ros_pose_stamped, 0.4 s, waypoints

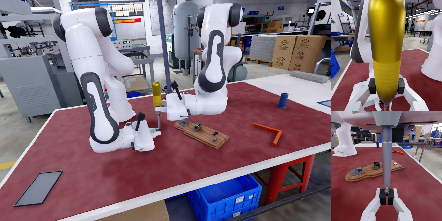R 460 -201 94, 0 100 0, 100 0 0, 3. L 462 -186 222, -26 -96 4, -97 26 1, 33. Camera 1099 -320 519, -87 22 -44, 28 96 -6
right_pose: {position: {x: 0.4599, y: -0.2014, z: 0.0941}, orientation: {x: -0.502, y: -0.498, z: -0.499, w: 0.500}}
right_gripper: {position: 0.0027}
left_pose: {position: {x: 0.4615, y: -0.1864, z: 0.2220}, orientation: {x: 0.424, y: -0.550, z: 0.436, w: 0.573}}
left_gripper: {position: 0.0334}

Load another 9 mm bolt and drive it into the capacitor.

right_pose: {position: {x: 0.4594, y: -0.2008, z: 0.0941}, orientation: {x: -0.502, y: -0.502, z: -0.498, w: 0.498}}
right_gripper: {position: 0.0054}
left_pose: {position: {x: 0.4610, y: -0.1883, z: 0.2160}, orientation: {x: 0.422, y: -0.550, z: 0.437, w: 0.573}}
left_gripper: {position: 0.0000}
